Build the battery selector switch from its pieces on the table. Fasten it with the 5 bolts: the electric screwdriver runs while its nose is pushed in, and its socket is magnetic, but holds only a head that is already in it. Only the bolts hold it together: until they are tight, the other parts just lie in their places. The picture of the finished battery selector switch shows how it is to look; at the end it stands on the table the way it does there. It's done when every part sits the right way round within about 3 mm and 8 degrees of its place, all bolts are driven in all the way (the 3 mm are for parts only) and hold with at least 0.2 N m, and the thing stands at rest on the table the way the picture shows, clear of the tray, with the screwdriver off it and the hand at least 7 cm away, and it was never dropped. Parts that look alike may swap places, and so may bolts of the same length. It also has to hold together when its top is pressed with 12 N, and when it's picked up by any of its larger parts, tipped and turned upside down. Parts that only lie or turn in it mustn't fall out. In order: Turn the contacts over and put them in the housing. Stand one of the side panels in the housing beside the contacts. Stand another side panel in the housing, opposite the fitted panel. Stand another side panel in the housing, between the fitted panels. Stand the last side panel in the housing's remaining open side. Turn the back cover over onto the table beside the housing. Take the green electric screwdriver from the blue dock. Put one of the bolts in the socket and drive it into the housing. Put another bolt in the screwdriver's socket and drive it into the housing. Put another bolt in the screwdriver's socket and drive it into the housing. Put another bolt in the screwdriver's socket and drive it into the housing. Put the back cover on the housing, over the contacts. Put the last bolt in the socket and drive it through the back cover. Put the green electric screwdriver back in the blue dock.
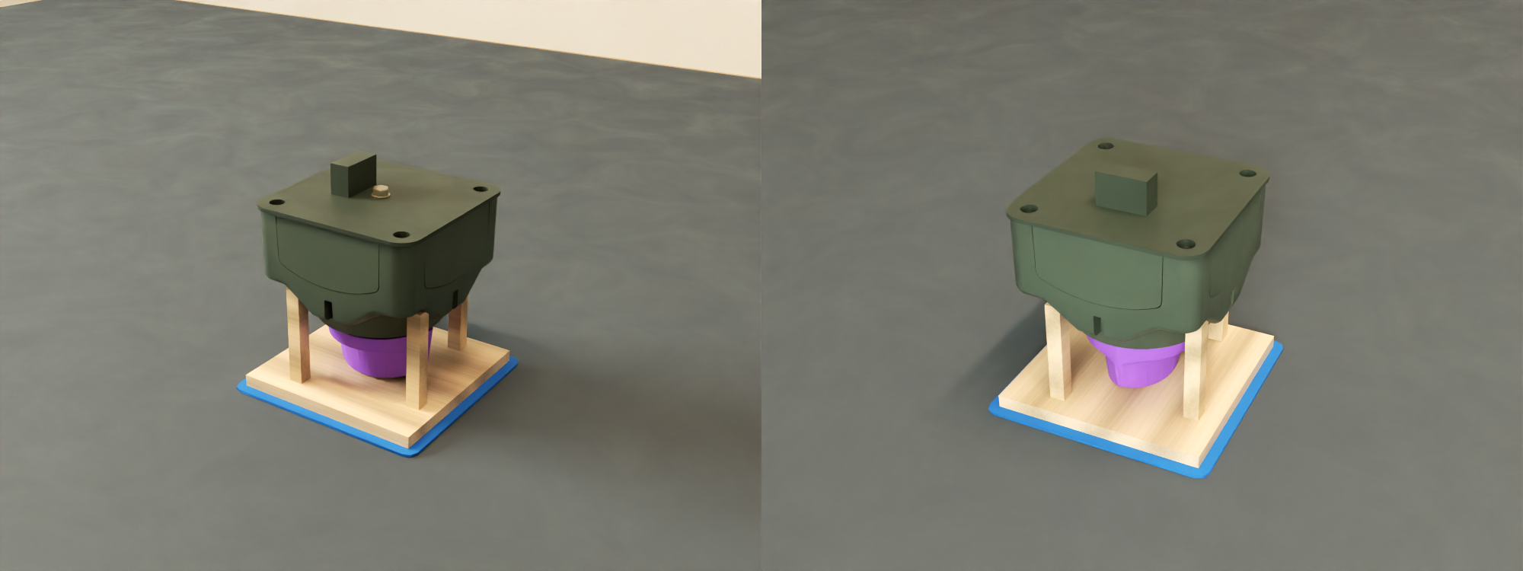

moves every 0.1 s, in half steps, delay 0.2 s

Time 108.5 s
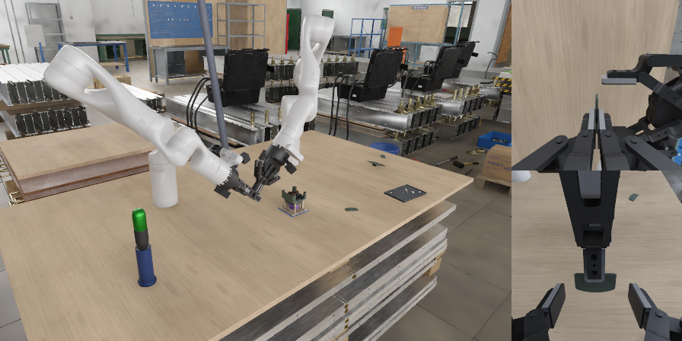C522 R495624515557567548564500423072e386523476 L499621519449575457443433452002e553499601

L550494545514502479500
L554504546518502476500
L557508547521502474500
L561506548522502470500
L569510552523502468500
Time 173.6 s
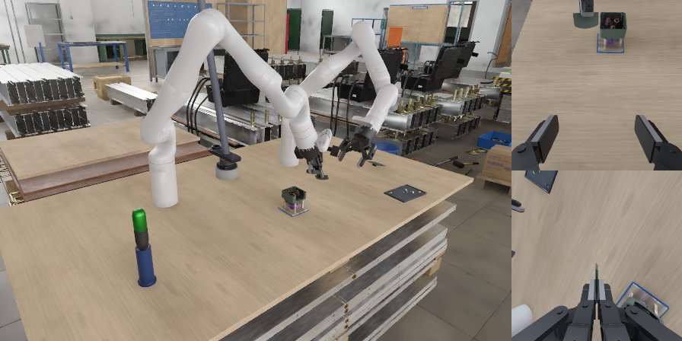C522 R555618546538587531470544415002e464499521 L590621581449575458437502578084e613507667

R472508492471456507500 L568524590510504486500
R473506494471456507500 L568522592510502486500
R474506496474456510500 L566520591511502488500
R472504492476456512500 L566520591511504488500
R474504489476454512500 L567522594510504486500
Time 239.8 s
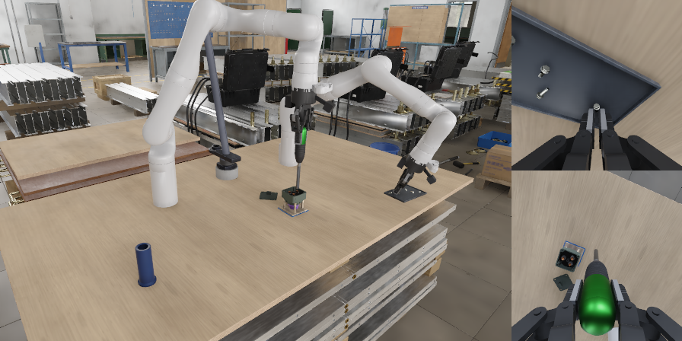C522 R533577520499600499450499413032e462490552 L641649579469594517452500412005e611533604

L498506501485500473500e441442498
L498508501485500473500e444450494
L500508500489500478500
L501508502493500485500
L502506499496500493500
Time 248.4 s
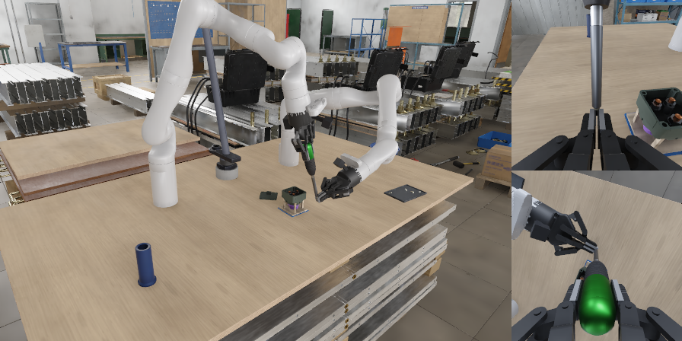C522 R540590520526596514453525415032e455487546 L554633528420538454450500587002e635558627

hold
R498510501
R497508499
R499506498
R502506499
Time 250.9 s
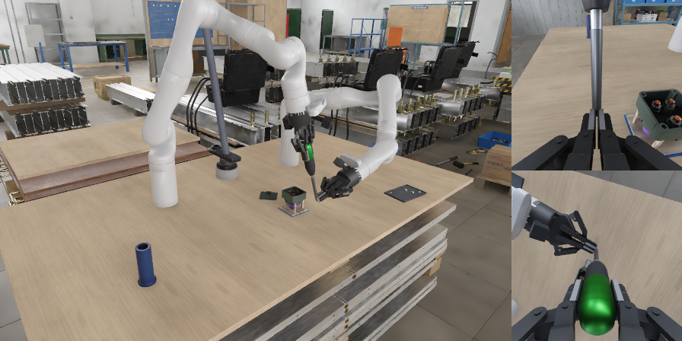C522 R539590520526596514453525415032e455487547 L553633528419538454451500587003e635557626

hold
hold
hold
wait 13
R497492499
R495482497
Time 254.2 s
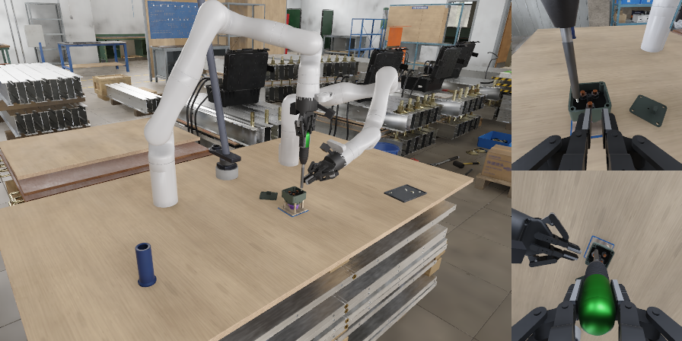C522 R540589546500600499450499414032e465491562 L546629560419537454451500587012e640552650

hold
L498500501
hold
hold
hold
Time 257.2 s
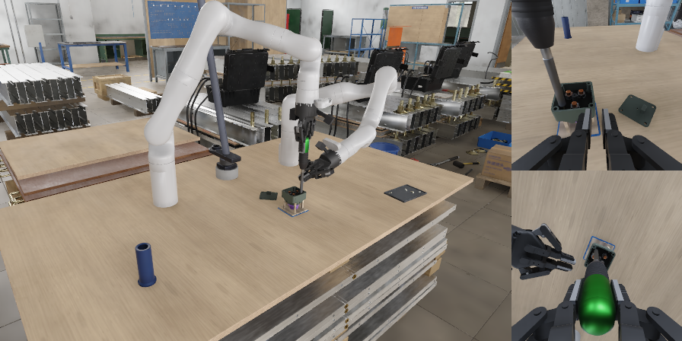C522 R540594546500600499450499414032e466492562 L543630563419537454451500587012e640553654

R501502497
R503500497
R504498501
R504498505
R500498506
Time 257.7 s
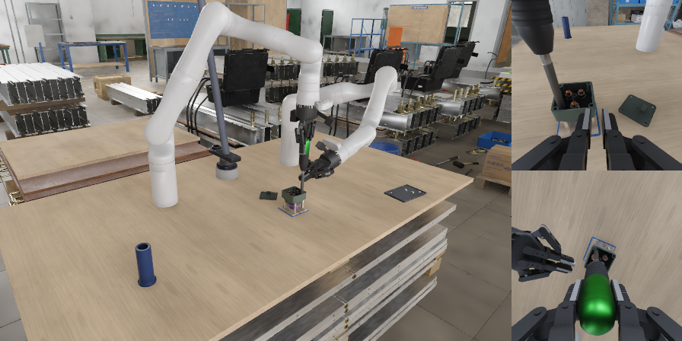C522 R541595545500600499450499414032e467492562 L543630563419537454451500587012e640553654

R497498503499500498500
R496496501
R496496499
R497498497
R498498494
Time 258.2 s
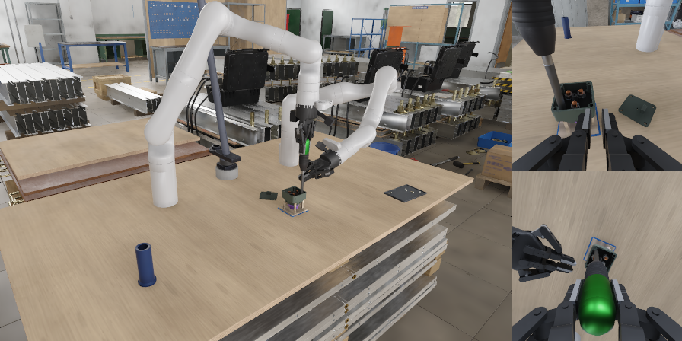C522 R540595546501600498450499414032e466492563 L543630563419537454451500587012e640553654

R500498494
R503498495
R506500498
hold
R501500502498500501500
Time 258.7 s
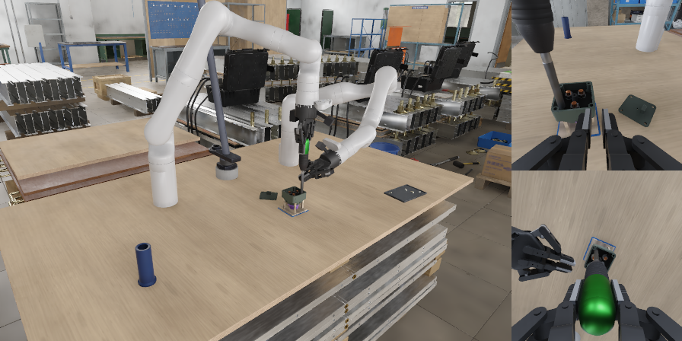C522 R540595545501600499450499414032e466492562 L543630563419537454451500587012e640553653

R499500503
R499502503
hold
hold
hold
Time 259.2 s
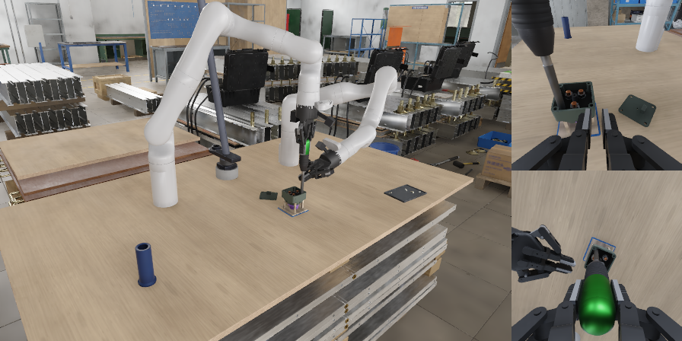C522 R541595546500600498450499414032e467493563 L543630563419537454451500587012e640553653

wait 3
R500500500 L495500497
R500504500 L486502494
R499508498 L474502489
R499510498 L470500484
R500512500 L471500486
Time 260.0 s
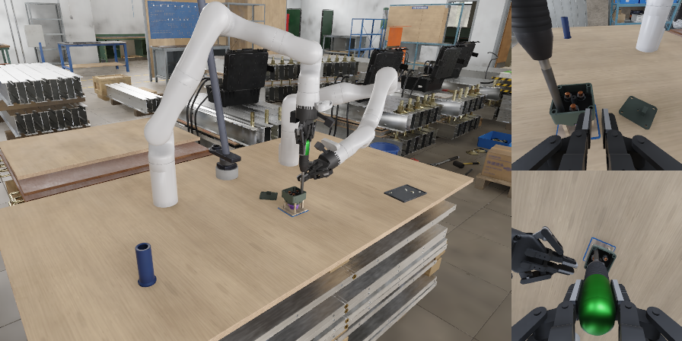C522 R540596546500600498450499414032e467493563 L542630563419538454451500587012e640553652

R500514500 L476502491
R500514500 L485508492
L492510494
L497510499
R499512498 L502510499
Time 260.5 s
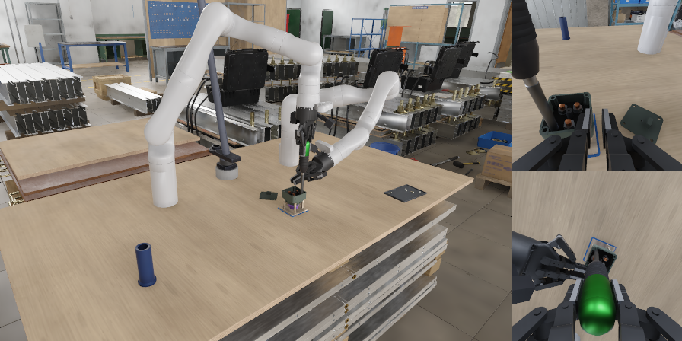C522 R541597546500600499450499414032e467493562 L535631559419538454451500587012e641557647

L502508499
L502506499
R498512501
hold
hold
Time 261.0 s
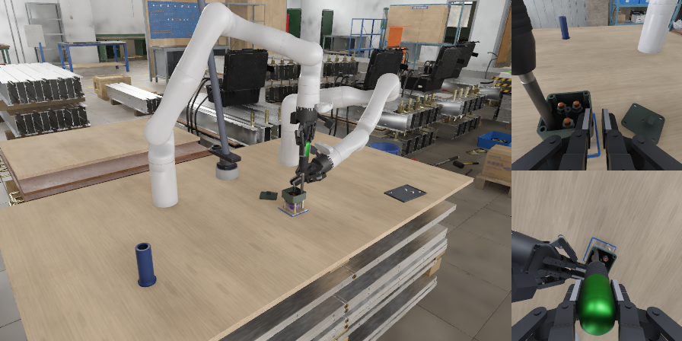C522 R541597546500600499450499414032e467493562 L535632559419537454451500587012e641559646

hold
R499512498
hold
R500512500
R500512500
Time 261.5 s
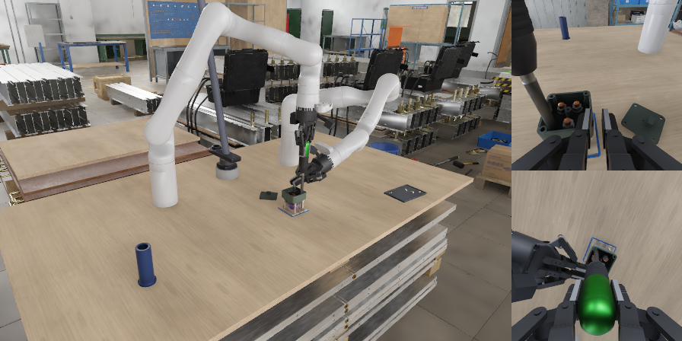C522 R541597546500600498450499414032e467493563 L535632559419537454451500587012e641559646

hold
hold
hold
R499512498
hold
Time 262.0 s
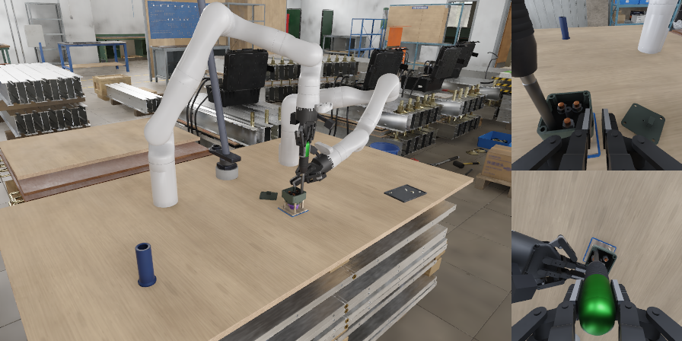C522 R541597546500600498450499414032e468493563 L535632559419537454451500587012e641559646

hold
R500512500
hold
R498512501
R498512501
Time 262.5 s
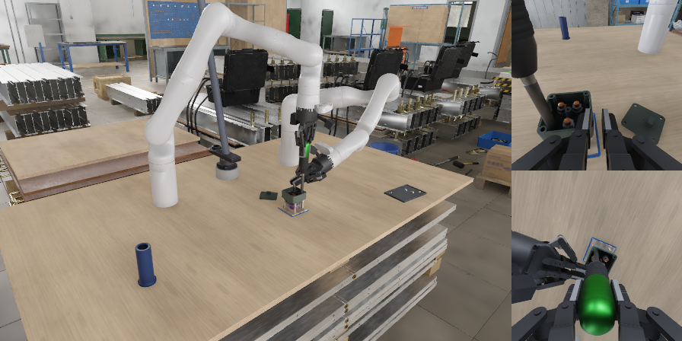C522 R541598546500600499450499414032e468493562 L535632559419537454451500587012e641559646

hold
R500512500
hold
hold
R497512499
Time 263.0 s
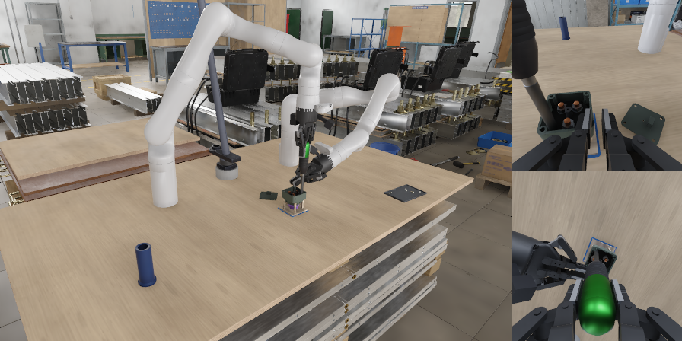C522 R541598546500600498450499414032e468493563 L535632559419537454451500587012e641559646

hold
hold
hold
hold
hold
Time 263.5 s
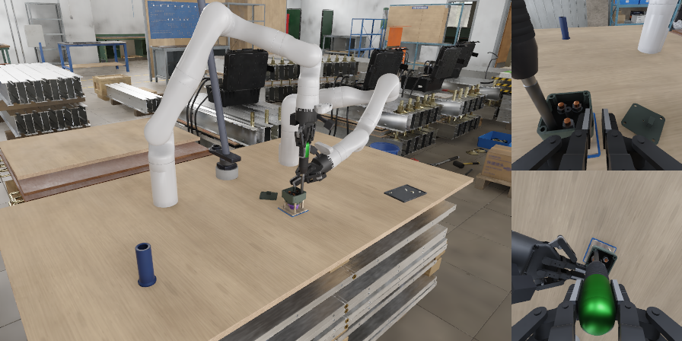C522 R541598546500600498450499414032e467493562 L535632559419537454451500587012e641559646

hold
R498512501
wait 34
R498508501
R498500501
R498490501
R498482501
R500470500 L502502499
R500452500 L503492501
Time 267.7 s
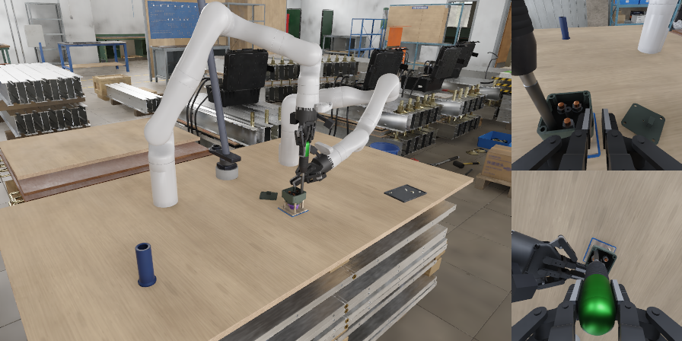C522 R540597546501600498450499414032e467493563 L535632559419537454451500587012e641559646

R500446494 L512480505
R495444476 L534470516
R488448455 L561470527506498498496e483424545
R478462429 L584480528520494496500
R474470416502500499500 L596492525534492494500
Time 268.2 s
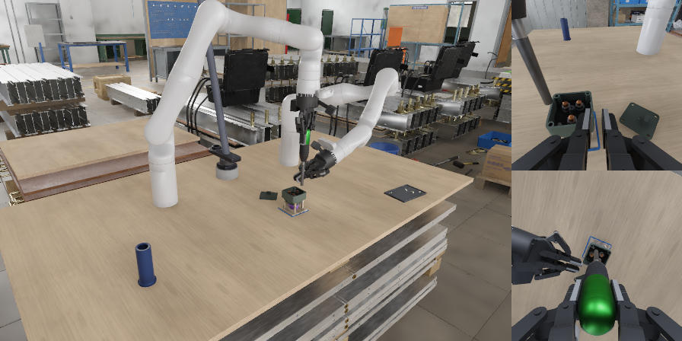C522 R540586544500600498450498414032e464491561 L538629561419537454451500587012e640554650

R473480412e494498473 L601506521541490491500
R479482427 L600514519545488490500
R485488450 L600518517546484488500
R491492471 L603516514548482485500
R496496489 L601514515546482486500
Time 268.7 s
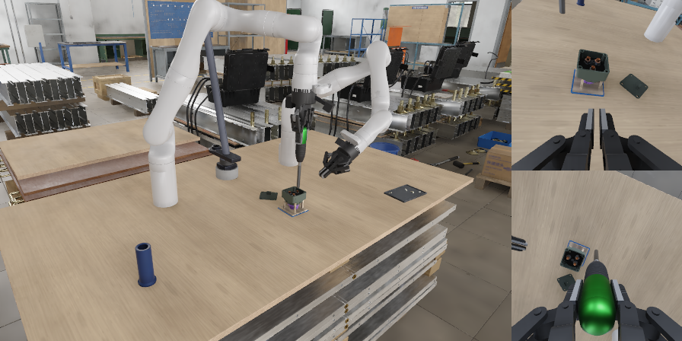C522 R534578522500600499450499414032e462490554 L566628568427557462441476577006e628526652

L601514515545480484500
L602514517545478484500
R500498500 L601512515543476483500
L604516518542476481500
L603516516540474479500
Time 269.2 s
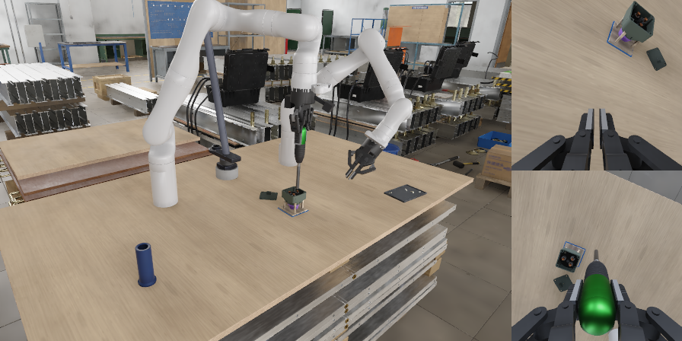C522 R533578520500600499450499414032e461490553 L590631572440576475426459553006e615513641

L605516515539474477500
L605514515538472475500
L603514516537472476500
L602514518534472475500
L602514517533470473500
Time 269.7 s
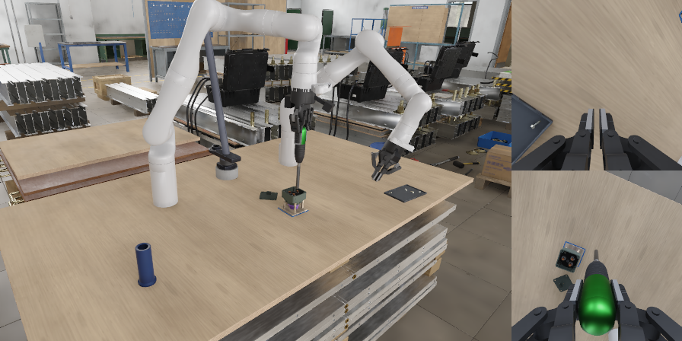C522 R533578520500600499450499414032e462490553 L617634577459591493410460518006e610512628

L601514515531470472500
L602516518530470470500
L598516520528470470500
L584520516523474474500
L566526511518480478500
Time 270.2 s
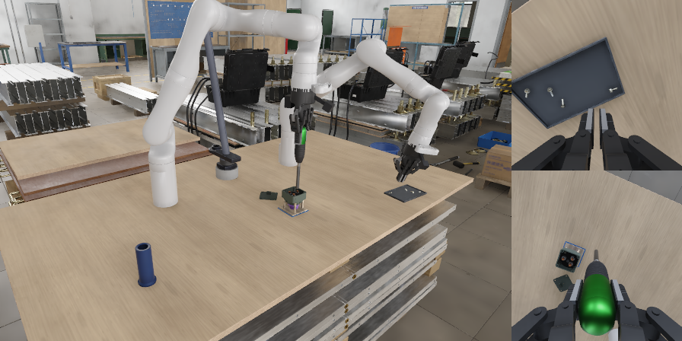C522 R533578520500600499450499414032e462490553 L647638583482597514403485479006e608519615

L535528504510490486500
L511526501
hold
L500506500
hold
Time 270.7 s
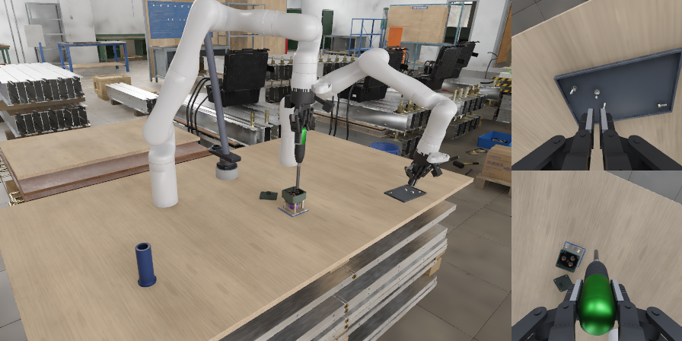C522 R533578520500600499450499414032e461490553 L658644586491597523406499467006e609527607

hold
L500500500
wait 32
L500500500502500499500
L499504498506502500500
L499510496511502503500
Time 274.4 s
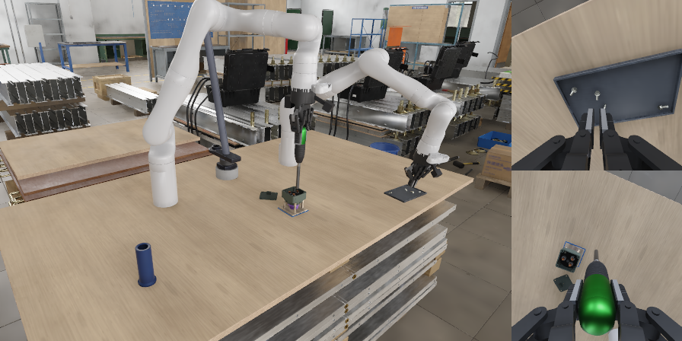C522 R533578520500600499450499414032e462490553 L658644585492597523406500467006e609528607

L501516496516502505500
L503516497519504507500
L501516497
L499516498505502503500
L500512500
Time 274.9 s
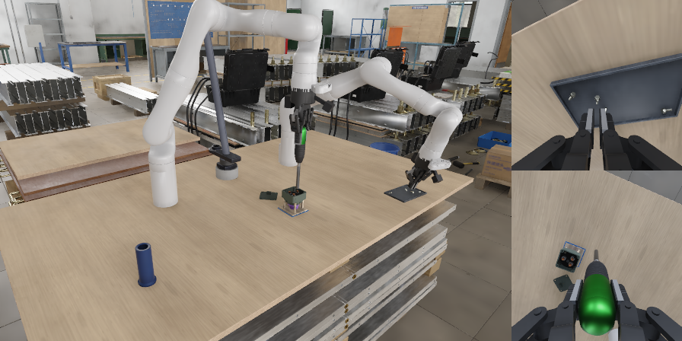C522 R533578520500600499450499414032e461490553 L658646585489594533405500469006e611537601

L499510498500500500500
L501506497492500496500
L503502495484500495500
L503502495475500493500
L500502494470500492500
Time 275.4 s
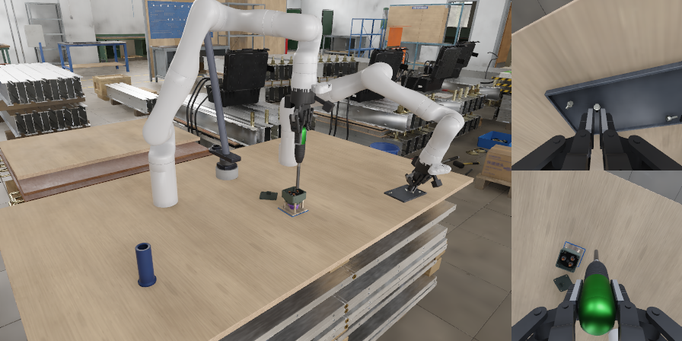C522 R533578520500600499450499414032e462490553 L658649584489593535405500469006e611539600

L499504498470500491500
L499506498472500492500
L498506501477500493500
L498506501484500495500
L499504496
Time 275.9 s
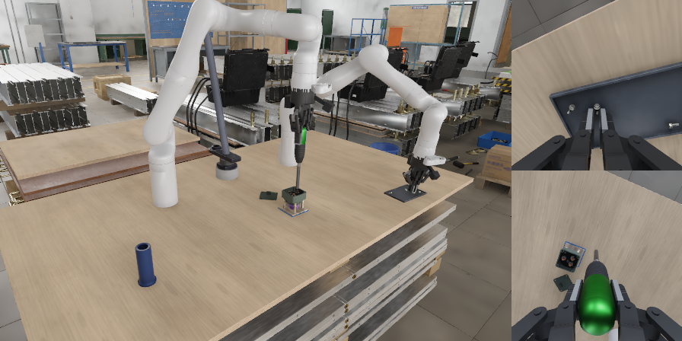C522 R533578520500600499450499414032e462490553 L659650584497600509405500470006e610523612

L500502494498500501500
L501500491
L503500495
hold
hold
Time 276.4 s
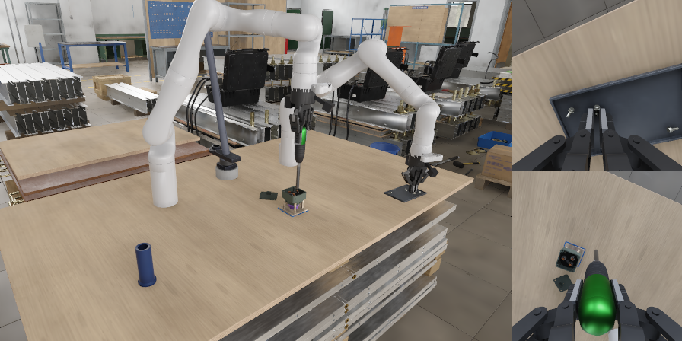C522 R533578520500600499450499414032e462490553 L659650583500600501405500470006e610519617

hold
L500500500500500500495
hold
hold
hold
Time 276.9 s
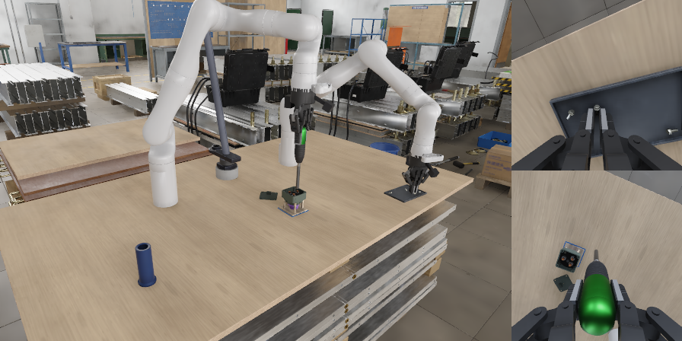C522 R533578520500600499450499414032e462490553 L659650582500600501405500470003e610520616

hold
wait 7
L500490500
L500478500
L487470492497506505500
L463472482493514513500
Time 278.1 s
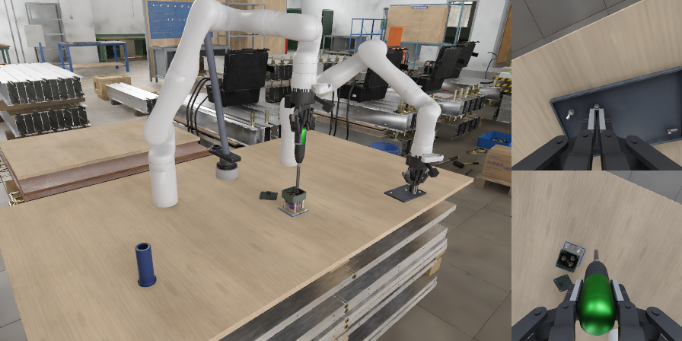C522 R533578520500600499450499414032e462490553 L659650582500600501405500470002e610520616

L438476469489524518500
L420480460484530522500
L409486457481534525500
L407486458479534526500
L406486454474534525500
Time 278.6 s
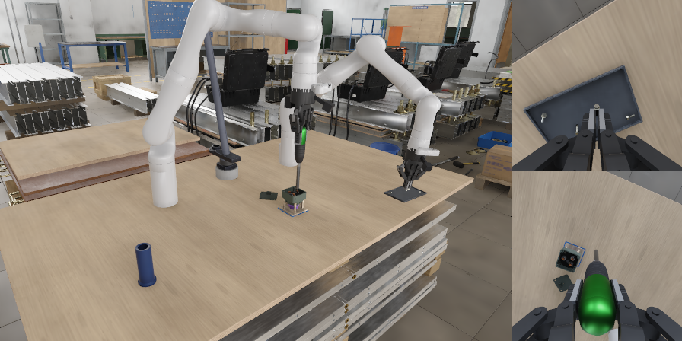C522 R533578520500600499450499414032e462490553 L647643576488599494402487486002e610516622

L403488451472534525500e521510521
L403490451472534523500
L403488451469534522500
L406490454469532520500
L407488456467530521500
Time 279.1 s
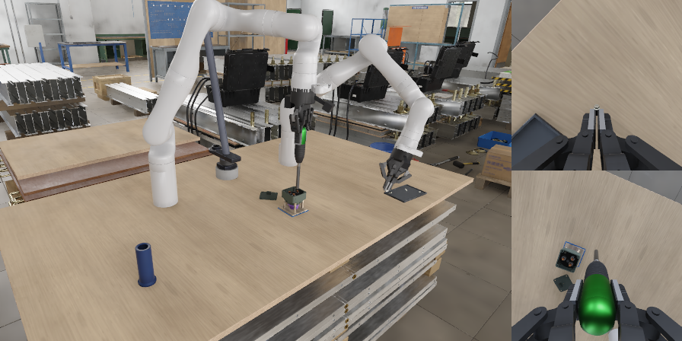C522 R533578520500600499450499414032e462490553 L622639563464591480408468522002e614517628

L406488454465528521500
L406490454464528520500
L405488452462526518500
L404484453461524516500
R501502497501500497500 L407484456459522515500
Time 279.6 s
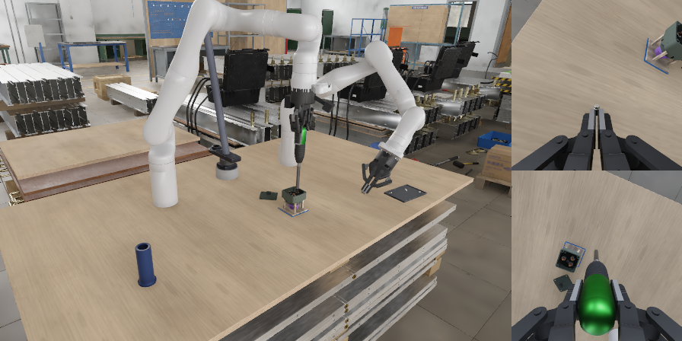C522 R533578520500600499450499414032e461490553 L597636551442575468425466556002e623525632

R503504495504500492500 L405486456459522515500
R504512492509500482500 L409488455459520515500
R504516492515500474500 L405486452456518514500
R506524492518500469500 L410490455462514512500
R506528494516500470500 L419498460469508510500
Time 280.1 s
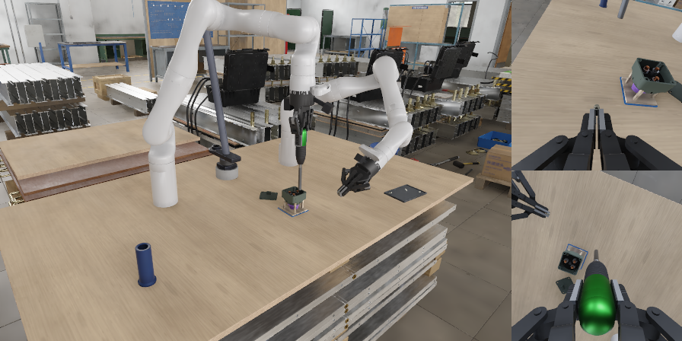C522 R533579519504600501450503414032e459488552 L575633539427555459441481579002e632542633

R505526496511500480500 L439506471481504506500
R504520501 L461510481
R504510501 L484508488498500501500
R503504501
L499504498
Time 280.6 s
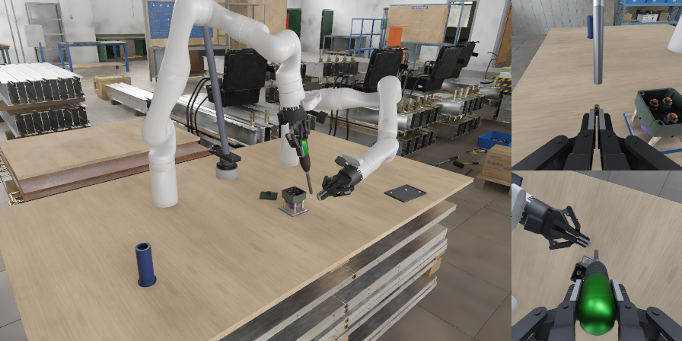C522 R535586518525596513453524415032e451486547 L554632529420538454450500587002e637560629

L500502500
hold
hold
hold
hold
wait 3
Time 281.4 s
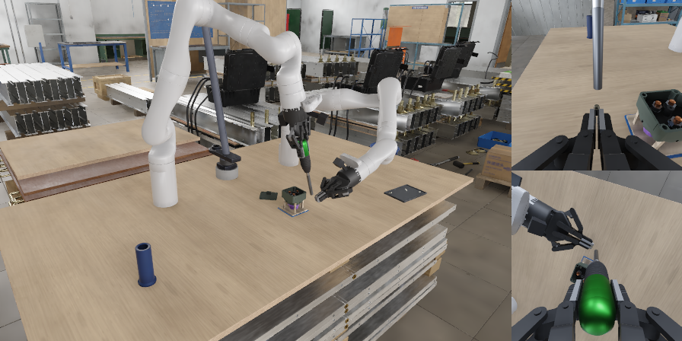C522 R536587518525596513453524415032e452486547 L553633528419537454450500587002e637561628

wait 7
R503498501
R509496503
R517496507
R517500507
R514504504
R507506502
R505506503
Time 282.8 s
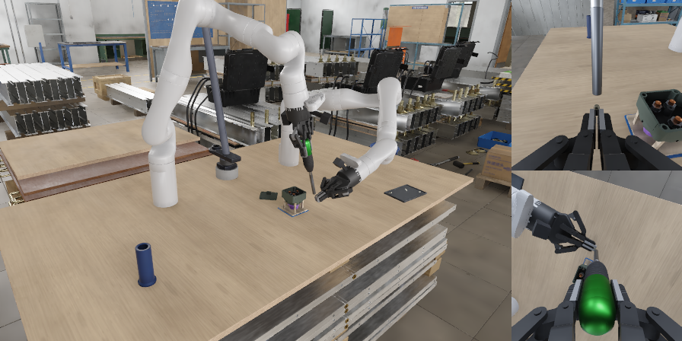C522 R538587519525596513453524415032e454487547 L553633528419537454450500587002e637561628

R503506501 L500498500
R501504502
R500502500
R500502500
R500502500
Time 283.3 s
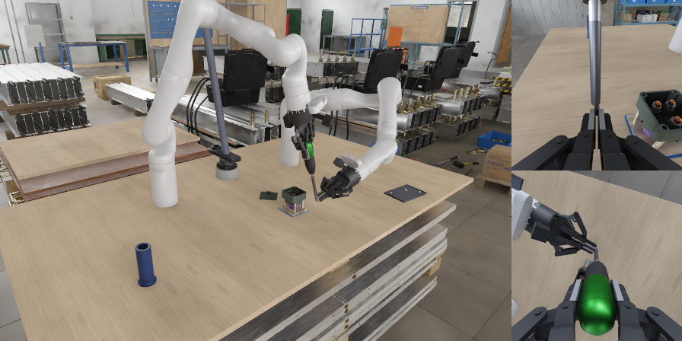C522 R540589520525596513453524415032e455487547 L553632528419537454450500587002e637561628

R501502502
R501504502 L500500500
R501506502
R503508501
R503508501
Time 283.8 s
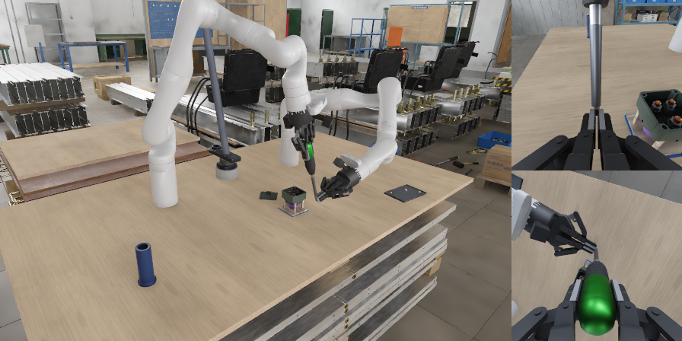C522 R540589520525596513453524415032e455487547 L553633528420537454450500587002e637560628

R505510503
R504510505
R502510506
R499510503
R497508499
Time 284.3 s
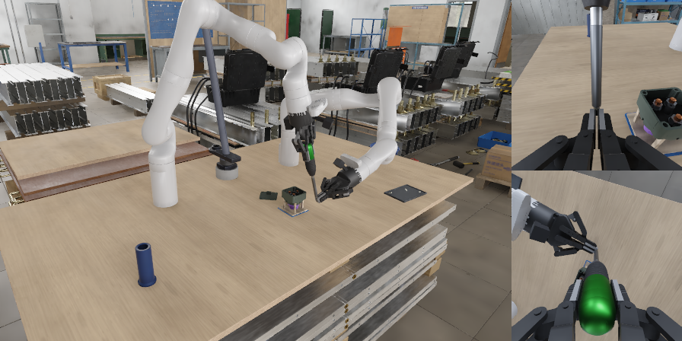C522 R540590520525596513453524415032e456488547 L554633528420538454450500587002e637560628

R499506498
R501506497
hold
R502506499
R501504502
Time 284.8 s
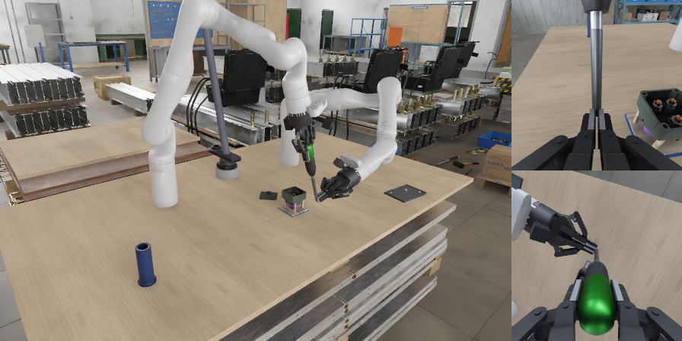C522 R540591520525596513453524415032e456488546 L553633528420538454450500587002e637560628

R501502504
R499498503
R501496502
R501496502
hold
